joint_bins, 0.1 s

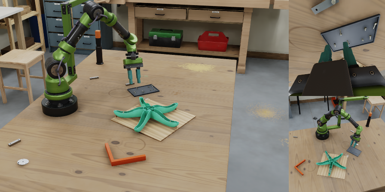R joints -37 35 21 101 -54 70 -64, 295 287 54, 17 -29 -94, 85 53 -1, 32. Camera 789 -1380 809, -23 87 -44, 97 25 -1

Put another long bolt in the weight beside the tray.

119 132 122 124 119 142 131 87
